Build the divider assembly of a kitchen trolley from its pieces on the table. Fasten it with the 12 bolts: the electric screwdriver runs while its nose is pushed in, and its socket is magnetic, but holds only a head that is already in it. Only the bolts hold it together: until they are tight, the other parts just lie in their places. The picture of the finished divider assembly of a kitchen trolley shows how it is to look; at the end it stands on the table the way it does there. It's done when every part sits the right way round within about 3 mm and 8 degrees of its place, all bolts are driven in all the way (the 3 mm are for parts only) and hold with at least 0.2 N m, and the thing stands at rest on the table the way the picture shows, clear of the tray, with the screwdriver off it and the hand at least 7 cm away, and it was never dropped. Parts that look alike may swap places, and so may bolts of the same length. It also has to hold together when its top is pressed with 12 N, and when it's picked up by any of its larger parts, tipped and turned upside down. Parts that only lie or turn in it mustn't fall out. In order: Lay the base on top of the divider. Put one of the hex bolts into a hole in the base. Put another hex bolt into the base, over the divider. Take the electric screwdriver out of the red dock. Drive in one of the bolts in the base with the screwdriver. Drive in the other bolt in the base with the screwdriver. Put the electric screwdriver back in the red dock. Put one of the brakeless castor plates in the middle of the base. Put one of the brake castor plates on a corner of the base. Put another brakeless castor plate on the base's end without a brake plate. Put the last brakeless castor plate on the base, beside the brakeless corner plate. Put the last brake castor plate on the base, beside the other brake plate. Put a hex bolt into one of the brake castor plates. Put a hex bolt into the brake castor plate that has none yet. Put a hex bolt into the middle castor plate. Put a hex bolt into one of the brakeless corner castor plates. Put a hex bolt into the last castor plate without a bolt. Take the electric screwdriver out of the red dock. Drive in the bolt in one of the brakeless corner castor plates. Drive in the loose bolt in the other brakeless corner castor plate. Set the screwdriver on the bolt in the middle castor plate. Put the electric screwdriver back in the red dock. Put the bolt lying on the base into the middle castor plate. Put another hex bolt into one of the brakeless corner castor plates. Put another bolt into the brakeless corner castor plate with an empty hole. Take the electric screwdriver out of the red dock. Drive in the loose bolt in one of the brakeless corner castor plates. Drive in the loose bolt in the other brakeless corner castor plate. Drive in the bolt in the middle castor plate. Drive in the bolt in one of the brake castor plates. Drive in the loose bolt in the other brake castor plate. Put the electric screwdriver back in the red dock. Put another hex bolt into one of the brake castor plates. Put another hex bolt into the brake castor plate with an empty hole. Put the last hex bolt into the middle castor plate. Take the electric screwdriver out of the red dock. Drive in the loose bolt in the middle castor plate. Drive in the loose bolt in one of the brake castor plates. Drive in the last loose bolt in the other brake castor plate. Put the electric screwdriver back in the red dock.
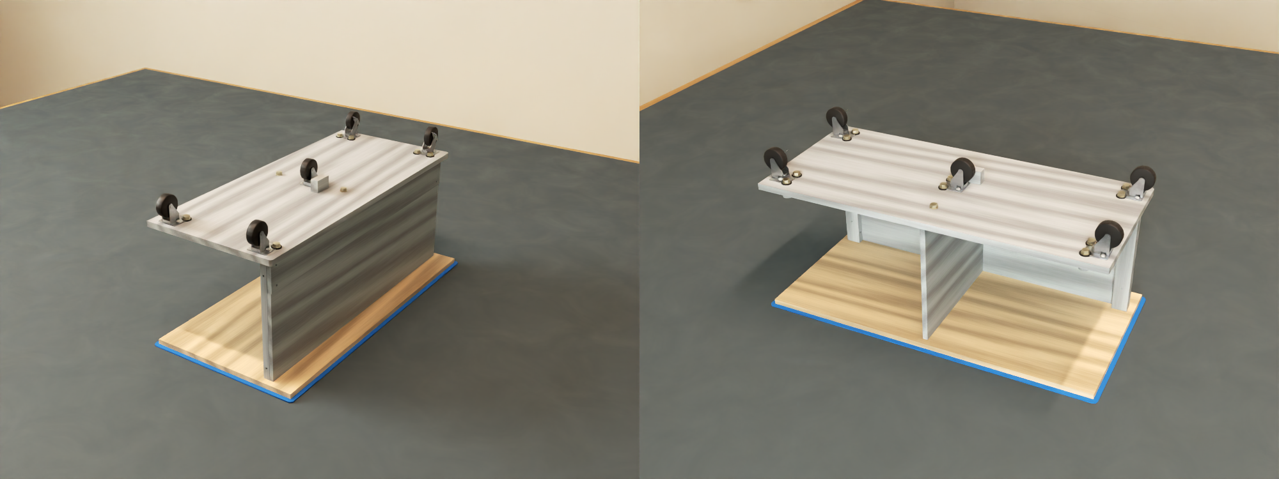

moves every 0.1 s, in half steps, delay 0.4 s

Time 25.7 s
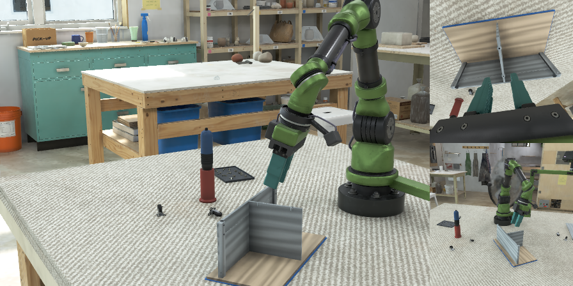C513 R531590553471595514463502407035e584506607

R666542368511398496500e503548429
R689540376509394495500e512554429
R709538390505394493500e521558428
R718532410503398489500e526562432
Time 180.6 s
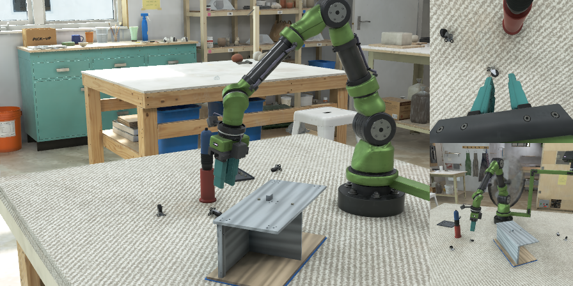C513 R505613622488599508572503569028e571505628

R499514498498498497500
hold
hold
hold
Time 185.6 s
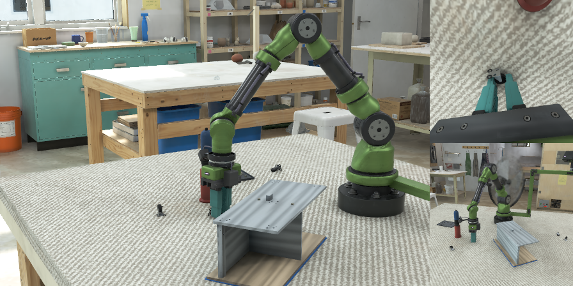C513 R502631617497600497573505568019e555514630

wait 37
R500496500
R500492500
R500486500
R500482500
R496478493496506509500
R493478483491516517500
R488476470483528523500
R483468454474538527500
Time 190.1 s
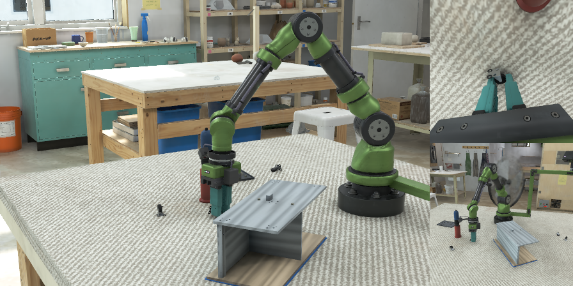C513 R503629617497600497574505568019e556514630

R482460441466544522500
R485456430460546514500
R492456422454546503500
R497460419449544492500
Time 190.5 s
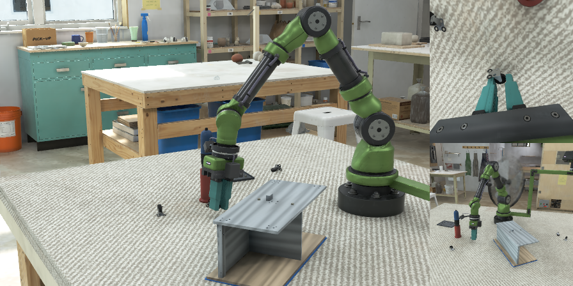C513 R501624613484598491580518558019e561510630

R500462419448540481500
R503460420447534472500
R508460422448526465500e484510516
R510460425449520460500
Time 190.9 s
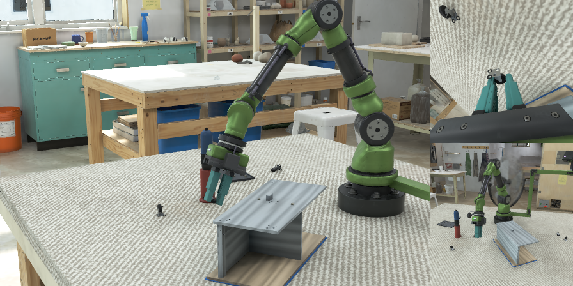C513 R498615599467590472590539518019e567507633

R513460430451514454500
R515460438455510450500
R518458443458504446500
R521456449459496445500
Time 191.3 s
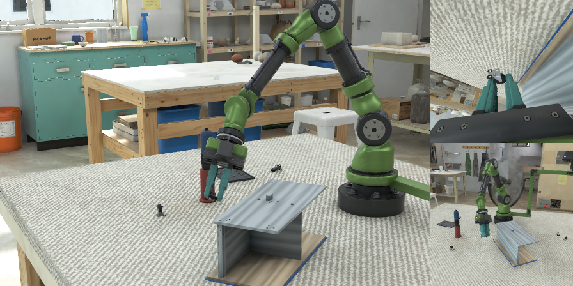C513 R498606581473580446596520480019e566508638

R523458455460488447500
R526460460461480448500
R527462466458472455500
R528466472454466464500
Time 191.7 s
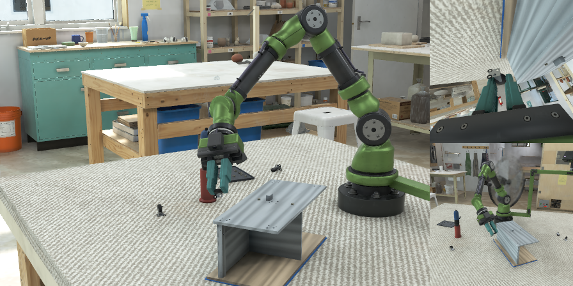C513 R502597567495562422593474473019e558512640

R527476482449464479500
R525486488445464492500
R525496491444466507500
R525506495445470520500
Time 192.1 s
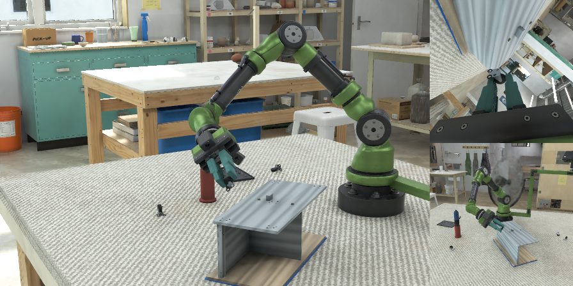C513 R507588558526532409577437500019e545524644

R521512500445476529500
R517518502449482532500
R514520501455488530500
R513518502463492528500
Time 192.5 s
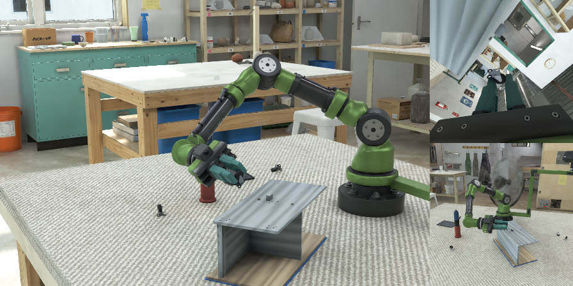C513 R513584554553494415567441546019e531546647

R508516502472496523500
R505514501479498516500
R504512500488498511500
R502512499
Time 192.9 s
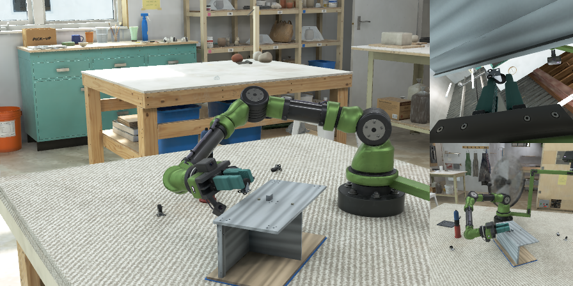C513 R517588555568478430567480571019e525565645

R500510500
R500508500
R500506500
R500504500500500500514
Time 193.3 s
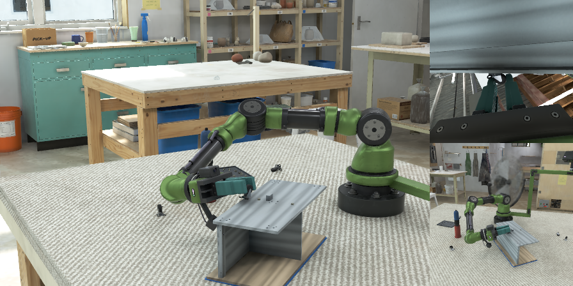C513 R518591555573476436567502575019e524572644

R500502500500500500509
hold
hold
hold
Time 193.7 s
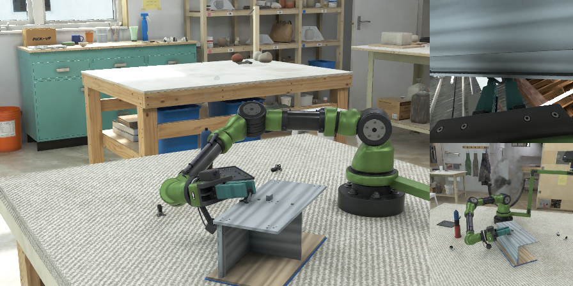C513 R518593555573477436567502575019e524573644

hold
hold
hold
hold
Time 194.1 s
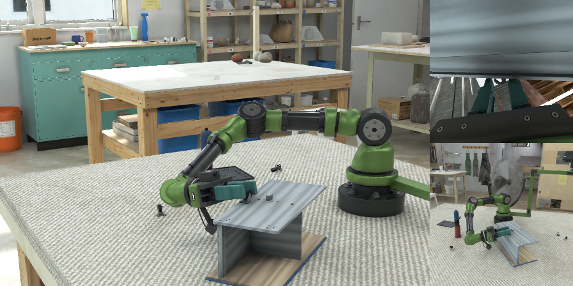C513 R518593555573477436567502575028e524574644

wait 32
R500496500
R500492500
R500486500
R500478500
R501472497508500507500
R500468496520502514500
R500462496534504524500
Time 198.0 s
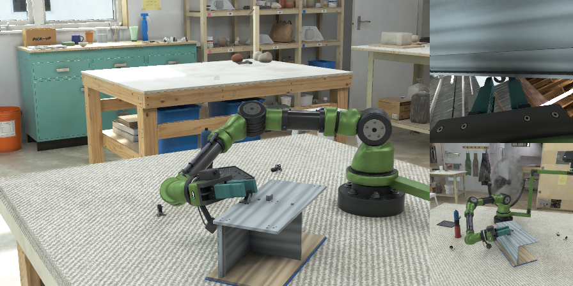C513 R518592555573477436567502575028e524573644

R501458495548504532500
R505464493553506536500
R511474491555508540500
R516488491556508542500
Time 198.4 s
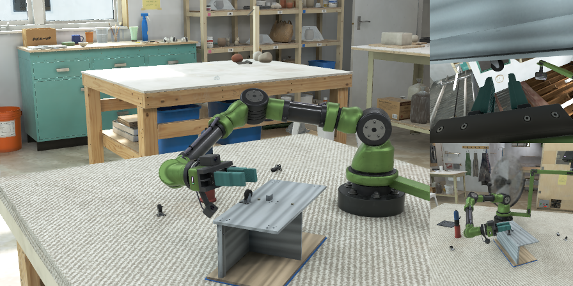C513 R518585554574489433567499574028e525565645

R518504492557510543500
R522522494556510546500
R525534495551510549500
R515530498546506552500
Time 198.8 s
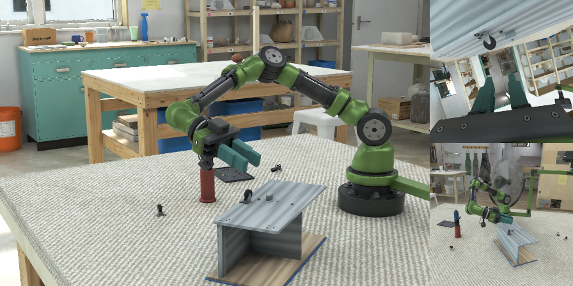C513 R520578552566538435573489568028e534537642

R503516501543502556500
R486502503538494554500
R472492507532486548500
R473500509532482535500
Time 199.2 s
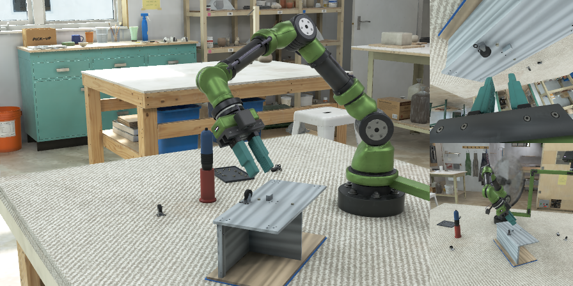C513 R525584551540580456581491557028e551517632

R480520509531484522500
R489530509525490511500
R497526506516494504500
R499518503510496501500
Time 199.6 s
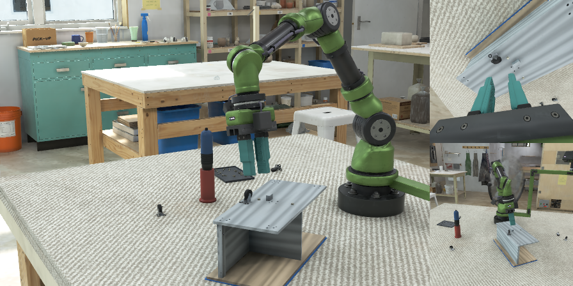C513 R521584552507598482578506562028e563510623

hold
hold
hold
hold
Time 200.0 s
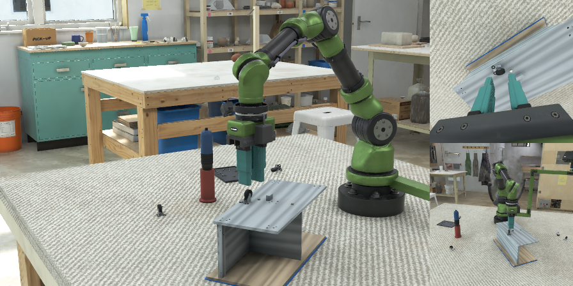C513 R519589554500600499573500568028e562512616

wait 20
R500508500500496500500
R498516501500488500500
R498522501500486500500
R498522501
R500516500
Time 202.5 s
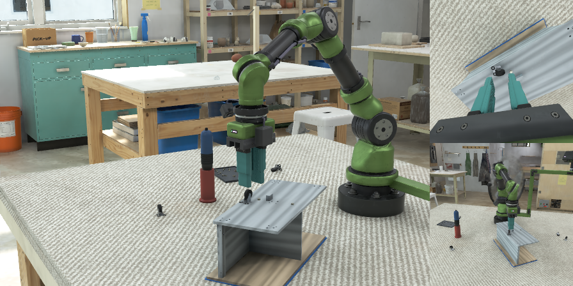C513 R519590554500600500572500569028e561512616

R500512500
R500510500
hold
R500502500
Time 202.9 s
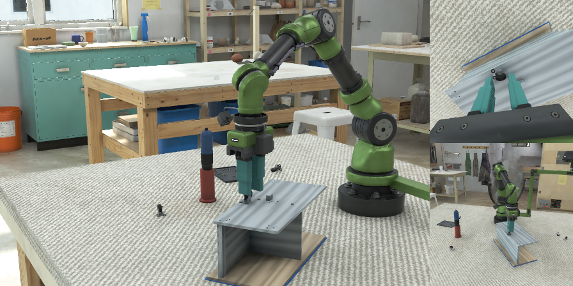C513 R519595554500600500567500574028e560513616

R500502500500500500486
hold
hold
hold
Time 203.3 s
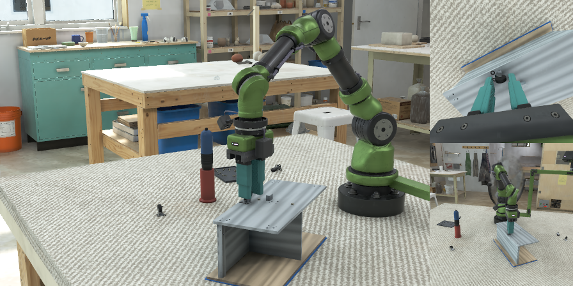C513 R519596554500600500568500574028e559514615

hold
hold
hold
R500500500500500500494
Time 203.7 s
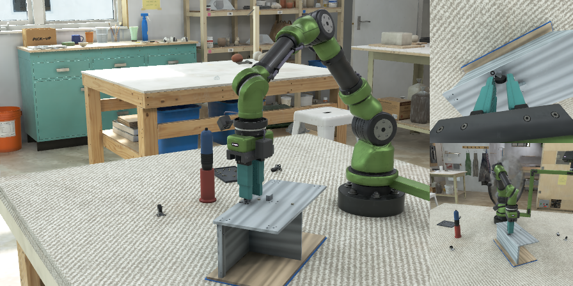C513 R519596554500600500567500574019e559514615

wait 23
R500498500
R500494500
R500488500
R500482500
R501472502501498506500
R501460502501498518500
R515450505500494525500
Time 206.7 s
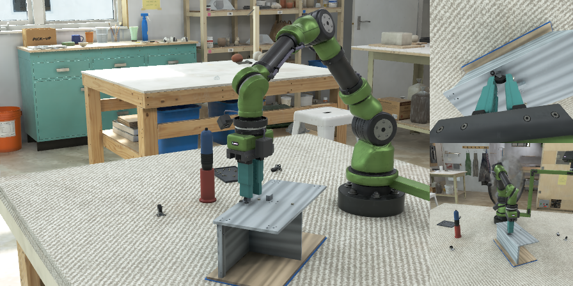C513 R519596554500600500568500574019e559514615

R537446513500484528500
R554464510497476515500
R561498498497470490500
R550526490500472477500
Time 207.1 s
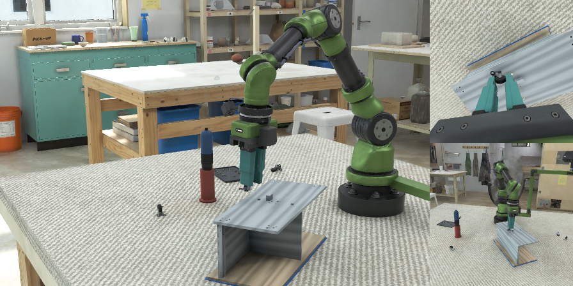C513 R519588554491600500566505575019e564511616

R527544494505480476500
R510546497506490483500
R503534498505496488500
R500518500503498494500
